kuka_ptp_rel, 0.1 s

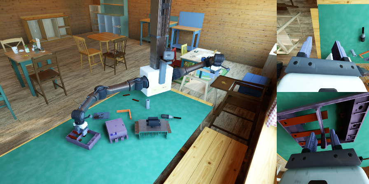R joints 79 96 -80 55 92 -89 11, 259 -846 75, 0 0 -100, 79 62 0, 40. L joints 135 64 -100 105 119 -115 56, 401 369 351, 0 0 -100, 17 -98 0, 60. Torso joints 144. Base. Camera 1286 -904 1024, -75 40 -53, 47 88 0

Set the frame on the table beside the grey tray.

R: PTP_REL {A1 -0.33, A2 -0.01, A3 -0.53, A4 -0.04, A5 0.52, A6 0.67, A7 -0.06}
